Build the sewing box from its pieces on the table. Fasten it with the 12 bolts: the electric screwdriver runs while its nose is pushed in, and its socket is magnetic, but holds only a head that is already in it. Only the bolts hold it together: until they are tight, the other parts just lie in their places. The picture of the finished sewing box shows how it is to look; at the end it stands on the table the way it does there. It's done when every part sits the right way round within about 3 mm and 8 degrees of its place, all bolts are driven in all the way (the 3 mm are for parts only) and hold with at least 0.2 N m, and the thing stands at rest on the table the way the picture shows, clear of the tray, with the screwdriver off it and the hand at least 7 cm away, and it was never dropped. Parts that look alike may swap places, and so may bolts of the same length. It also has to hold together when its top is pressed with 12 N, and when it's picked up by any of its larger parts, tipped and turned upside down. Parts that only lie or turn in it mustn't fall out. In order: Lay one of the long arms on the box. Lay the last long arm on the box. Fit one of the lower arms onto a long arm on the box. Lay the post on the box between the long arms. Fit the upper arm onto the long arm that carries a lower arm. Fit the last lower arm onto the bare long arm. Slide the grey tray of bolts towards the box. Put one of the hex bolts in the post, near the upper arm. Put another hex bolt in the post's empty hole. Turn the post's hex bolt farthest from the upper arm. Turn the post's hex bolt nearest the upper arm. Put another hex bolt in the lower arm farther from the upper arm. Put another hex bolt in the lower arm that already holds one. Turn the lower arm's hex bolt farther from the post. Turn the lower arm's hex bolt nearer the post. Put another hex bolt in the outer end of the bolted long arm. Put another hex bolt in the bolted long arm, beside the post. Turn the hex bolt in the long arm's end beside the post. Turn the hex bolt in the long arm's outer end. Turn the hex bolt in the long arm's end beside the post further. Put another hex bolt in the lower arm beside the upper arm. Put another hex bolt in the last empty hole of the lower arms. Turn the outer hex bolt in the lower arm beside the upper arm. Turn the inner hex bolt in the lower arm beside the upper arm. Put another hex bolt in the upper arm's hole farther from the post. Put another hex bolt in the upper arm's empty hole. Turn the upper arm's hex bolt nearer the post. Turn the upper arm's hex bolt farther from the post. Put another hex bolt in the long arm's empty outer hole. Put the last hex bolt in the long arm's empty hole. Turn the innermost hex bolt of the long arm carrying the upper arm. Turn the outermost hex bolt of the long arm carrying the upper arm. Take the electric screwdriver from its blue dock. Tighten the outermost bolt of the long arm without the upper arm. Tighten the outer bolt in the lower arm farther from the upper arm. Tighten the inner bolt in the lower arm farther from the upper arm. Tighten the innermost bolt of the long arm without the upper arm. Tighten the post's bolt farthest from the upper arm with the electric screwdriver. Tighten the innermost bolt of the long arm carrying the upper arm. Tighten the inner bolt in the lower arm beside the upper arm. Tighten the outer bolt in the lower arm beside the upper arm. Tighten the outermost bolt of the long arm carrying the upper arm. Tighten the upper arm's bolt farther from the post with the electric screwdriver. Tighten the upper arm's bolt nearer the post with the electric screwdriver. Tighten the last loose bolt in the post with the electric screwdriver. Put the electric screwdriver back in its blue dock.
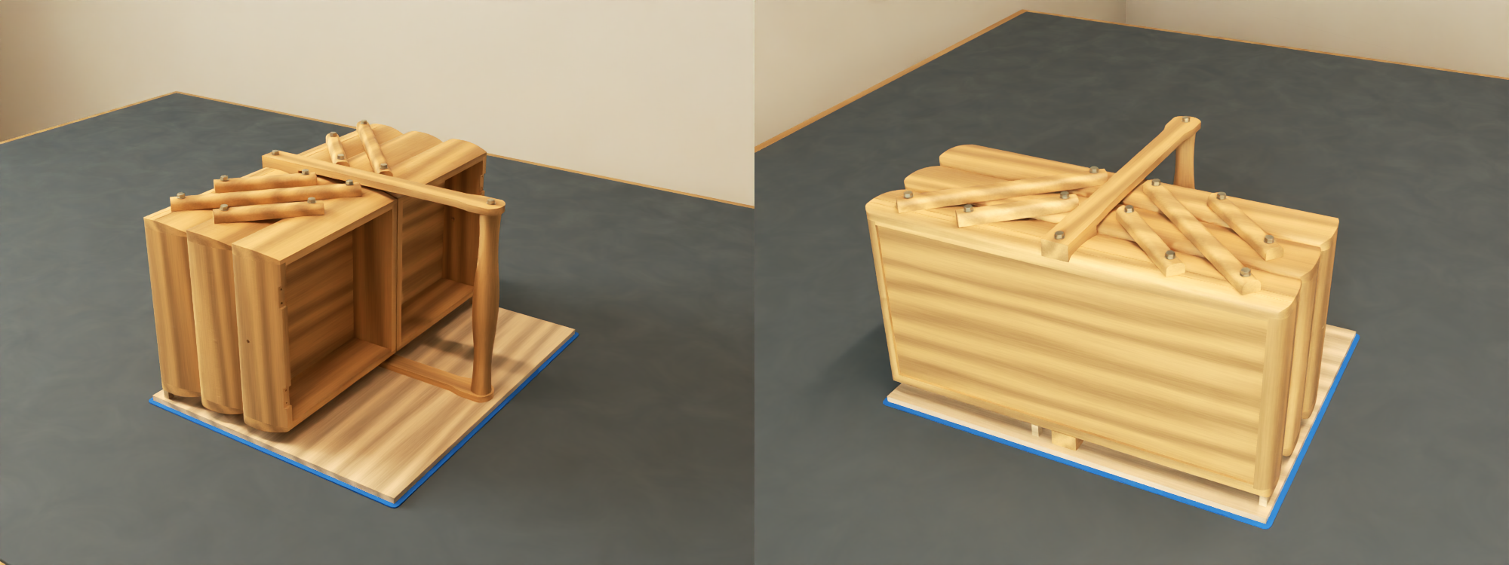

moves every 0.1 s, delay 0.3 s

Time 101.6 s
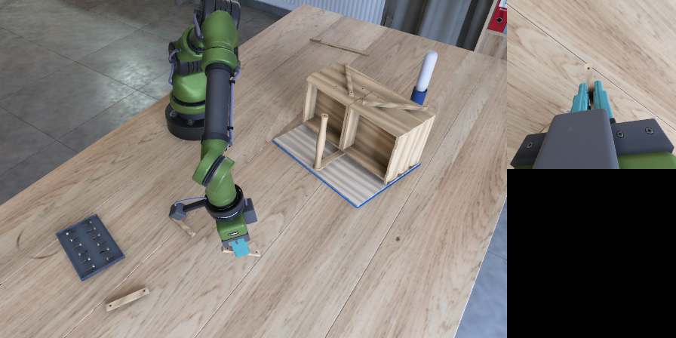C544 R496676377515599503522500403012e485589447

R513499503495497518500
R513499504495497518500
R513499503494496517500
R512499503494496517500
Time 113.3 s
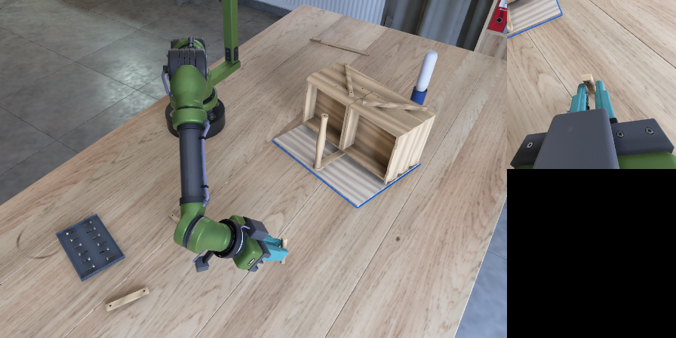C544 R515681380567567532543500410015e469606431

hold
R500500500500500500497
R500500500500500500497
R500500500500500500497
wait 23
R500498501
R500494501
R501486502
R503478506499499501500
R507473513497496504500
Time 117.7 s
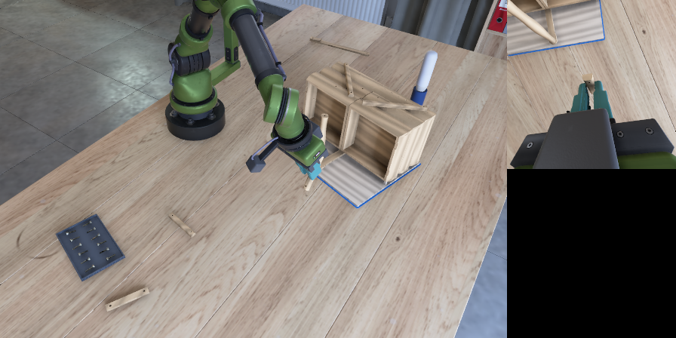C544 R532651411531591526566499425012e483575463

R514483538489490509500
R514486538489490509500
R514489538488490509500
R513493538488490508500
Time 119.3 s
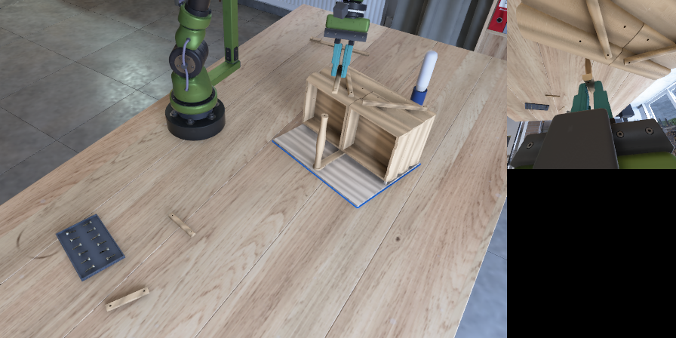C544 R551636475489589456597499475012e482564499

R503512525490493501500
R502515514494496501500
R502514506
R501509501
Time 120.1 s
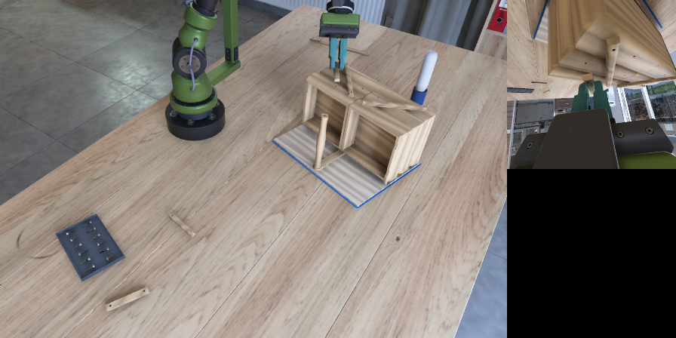C544 R553643493495574433600500493012e490568507

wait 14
R500501500
R500503500
R500505501500499500500
R500505501
R500504500
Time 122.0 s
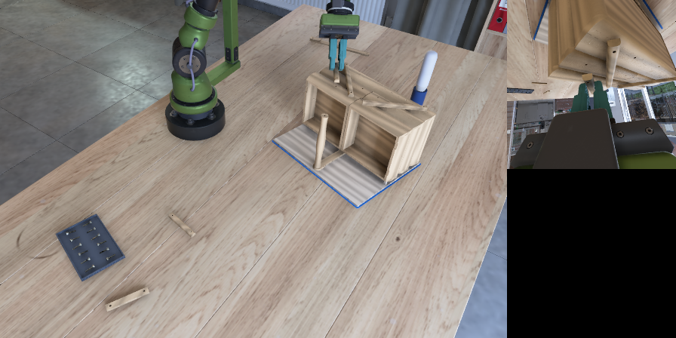C544 R553644493495574433600500493012e491568507

R501504500
R501504500
R500503500
R499502500
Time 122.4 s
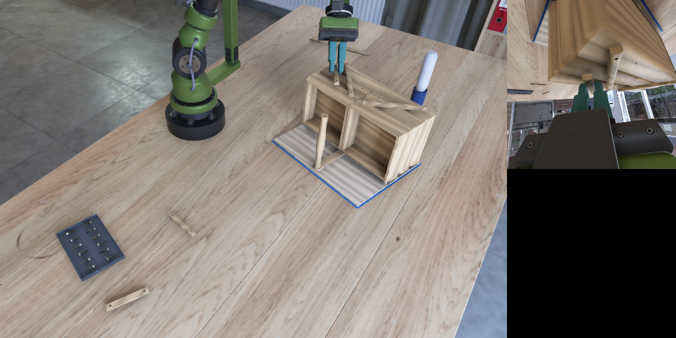C544 R553646494496574433600500494012e491568507

R499502500
hold
R500501501
hold
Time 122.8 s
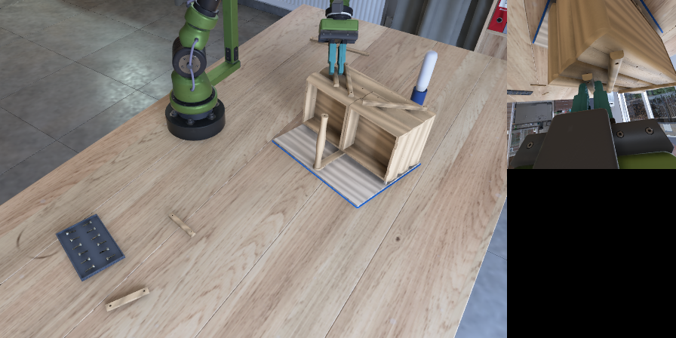C544 R554647494496574433600500494012e492568507

hold
hold
hold
hold
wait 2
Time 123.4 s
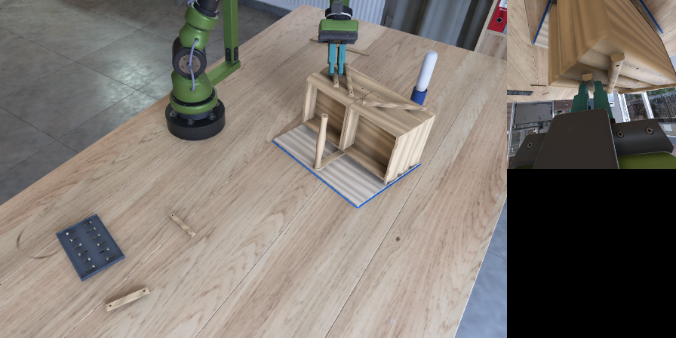C544 R554647494496574433600500494012e492568507

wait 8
R500501500
R500502500
R500502500
hold
hold
hold
hold
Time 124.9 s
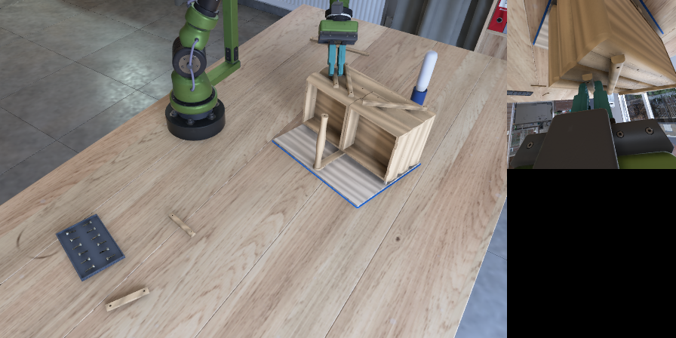C544 R554648494496574433600500494012e492568507

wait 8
R500501500499499500508
hold
R500501500500500500500
hold
R500500500
R500500500
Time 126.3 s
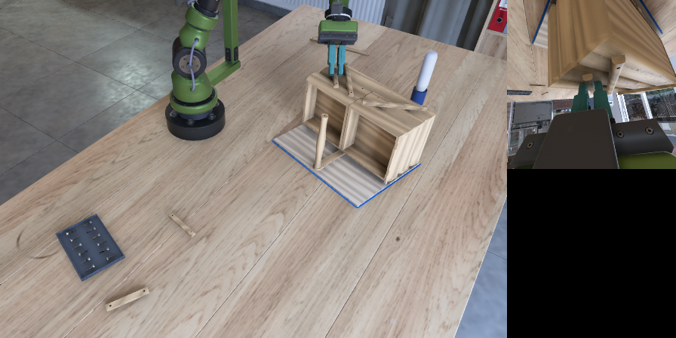C544 R554648494497573432600500495012e492568507

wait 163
R500498500
R500494500
R500489502501500500507
R502484506502501500500
R504483516504501500535
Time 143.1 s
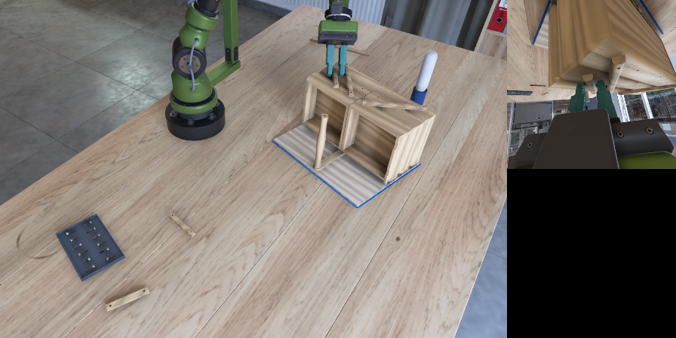C544 R553648494496574433600500494020e492568507

R507490531509503499500
R509498544512504499540
R509503549514504499540
R508505550515504499540
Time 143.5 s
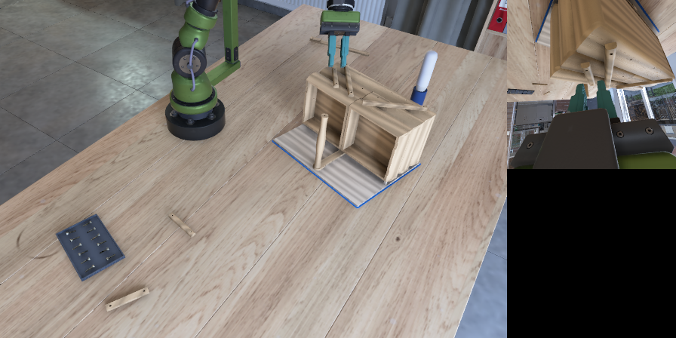C544 R554642497496576435600500493020e491568507

R509505550515505498500
R511505550514505498500
R511505550514504497500
R511505550514504497500
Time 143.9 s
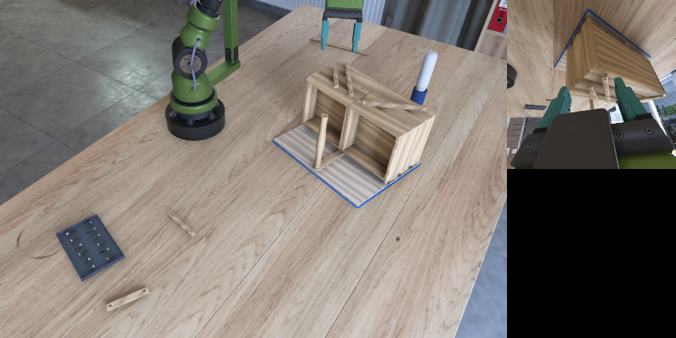C544 R558642517494587452599500488078e496570510

R511507550515504497500
R511512549514504497500
R511516547514505497500
R511519546514504496500
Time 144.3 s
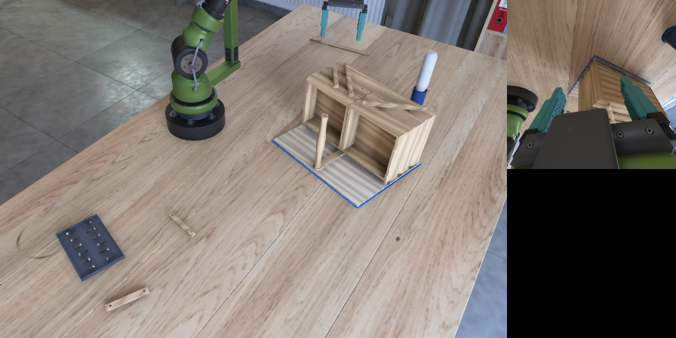C544 R563644539494595471598500481089e502575514

R511521546513504496500
R511522546513504496500
R511522546513504496500
R510521546513504495500
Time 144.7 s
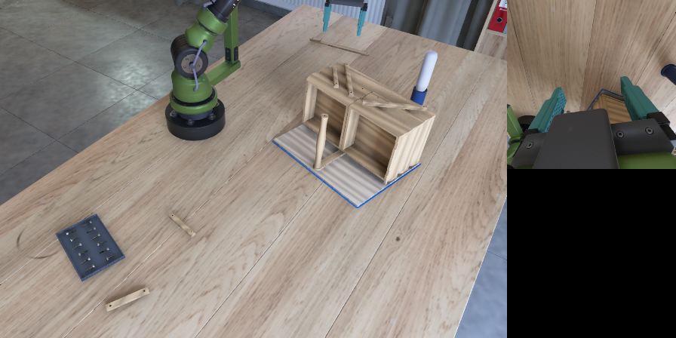C544 R567650559497600491597500475089e508580518

R510522546513504495500
R511522545513504495500
R511521545513504495500
R511520545513504495500e513522510
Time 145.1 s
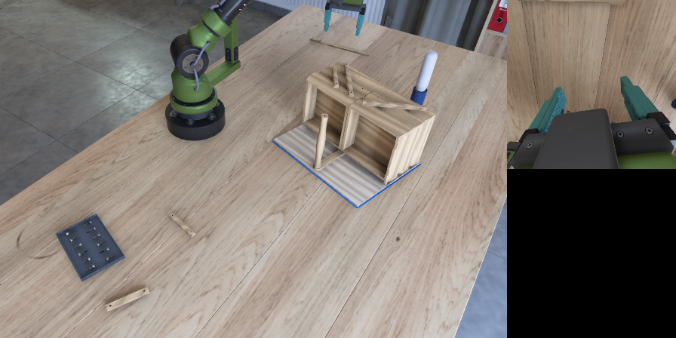C544 R571659579502600509595501469089e513587523

R511521546513504494500
R511521545512504494500e513527510
R511520544512504494500
R511518540512504494500e509528511
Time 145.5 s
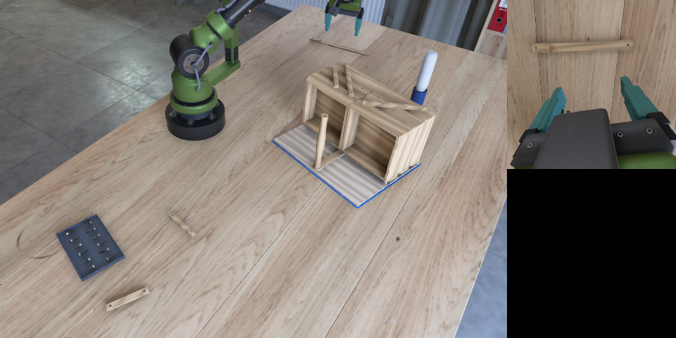C544 R576668598510596527593501463089e518596528

R509516535510503495500
R507513526507502496500e506523508
R504511515504501497500
R503508505502501499500
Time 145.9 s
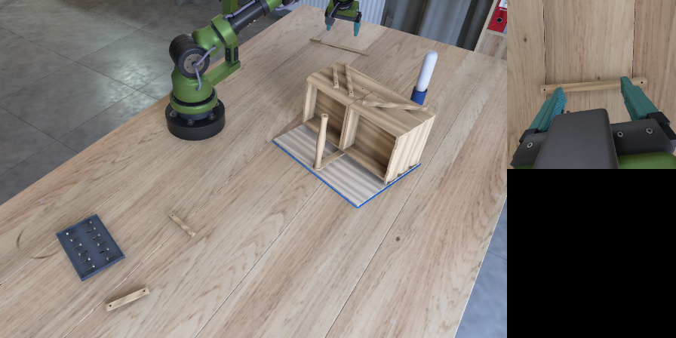C544 R580677617519589542591500458089e523608533

hold
hold
R500500500
hold
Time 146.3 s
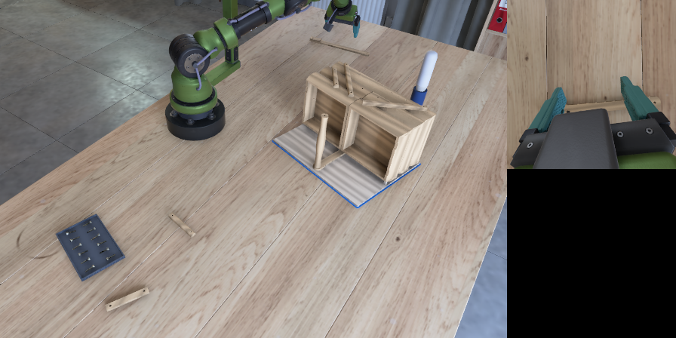C544 R582682624523585547590500456089e524615536

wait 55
R500503500500501500500
R501507499501502500500
R501513497500503500500
R501519495500505500500
R499518495
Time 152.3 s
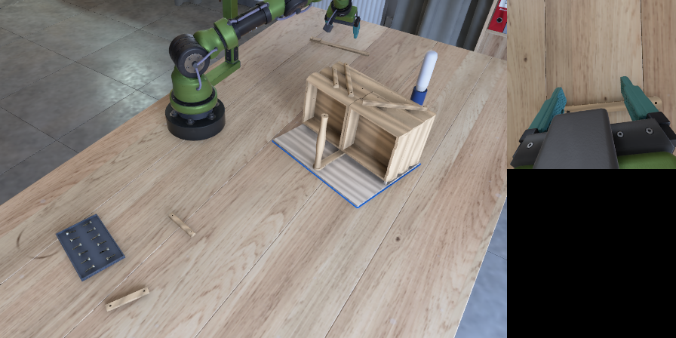C544 R582683624523585547589501455089e524615536

R497512493
R496505491500501500500
R495501490
R495499489
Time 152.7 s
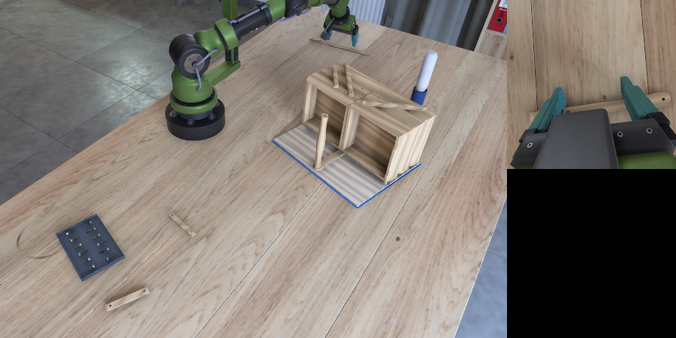C544 R583689622526585546587501450089e525616536

R494500488
R492501486499500501500
R491502486498500501500
R491502486498500501500
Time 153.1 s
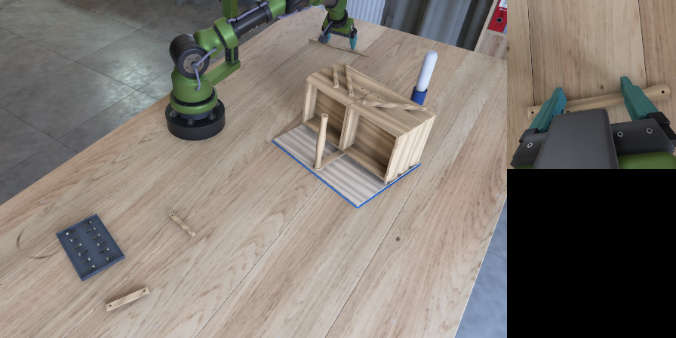C544 R580690618526585546586501450089e525612532

R490502484497500502500
R489502483497500502500
R489502483497500502500
R490502482497500502500
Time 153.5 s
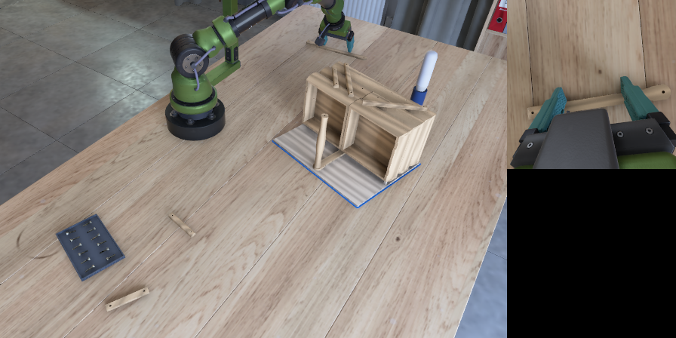C544 R577690612526586545586500450089e524607528

R491502482497500502500
R491502483497500502500
R491501484497500501500
R491500485497500501500
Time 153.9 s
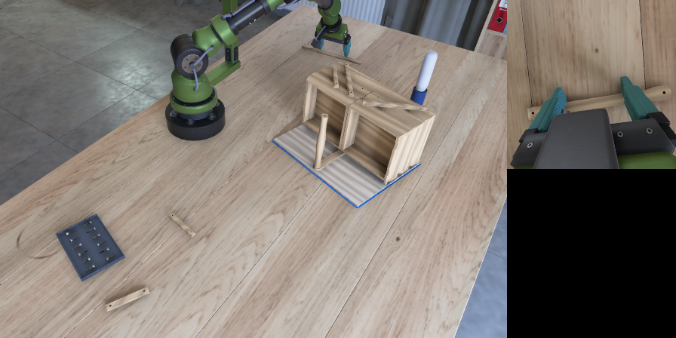C544 R572690604523588541586501450089e523602524

R491500484497500502500
R491500483497500502500
R491500484497500502500
R491499484
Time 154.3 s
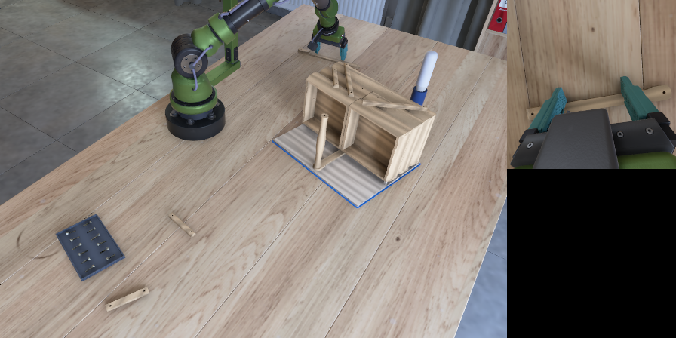C544 R569691598522590537586500450089e522597521

R490500483498499502500
R490501484497499502500
R490501484497500502500
R491501485497500501500e497494492
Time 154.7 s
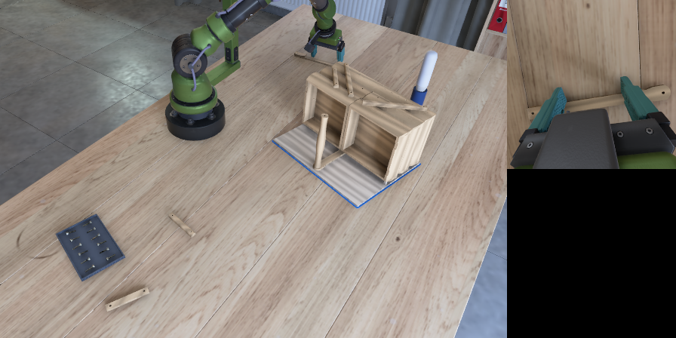C544 R564691590519592534586500450089e520593518

R493500488498500501500
R496500492
hold
hold
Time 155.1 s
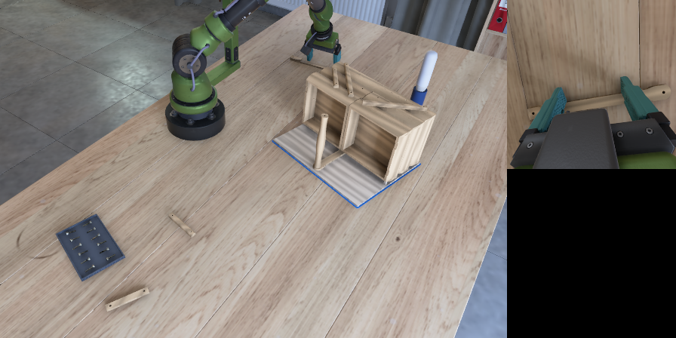C544 R561691584517594530587500450089e518590514

hold
hold
hold
hold
hold
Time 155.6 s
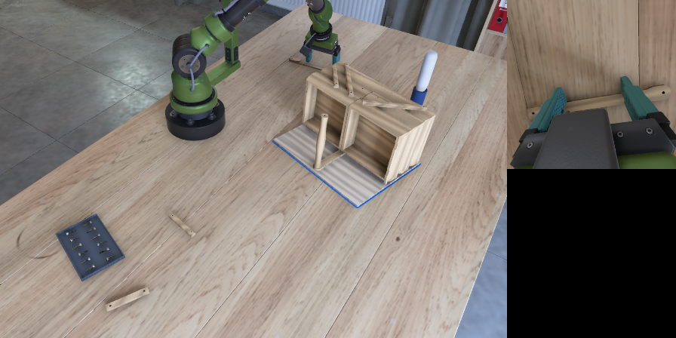C544 R560691582517594530587501450089e518589513

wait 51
R500497500
R500493501
R500485501499501500500
R500478501499503501494
R500480500498507503500
R499488498496512506488
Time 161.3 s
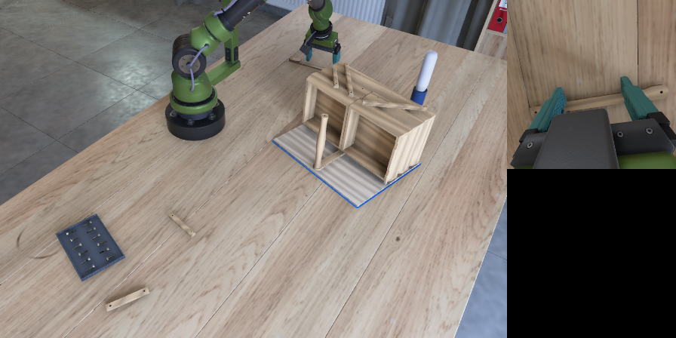C544 R560689583517594530587500450089e518589512

R497494498494515507500
R497496497494517507485
R498497497495517507500
R498497497495517507495
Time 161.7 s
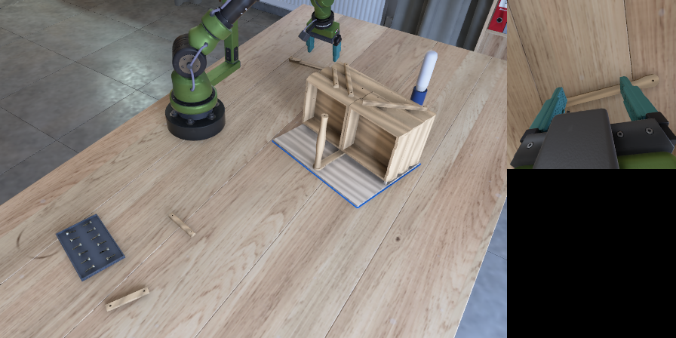C544 R560682582515596524579503439080e515586513

R496497498494516507500
R496496498494516508496
R496496498495517508500
R497496498496517508497
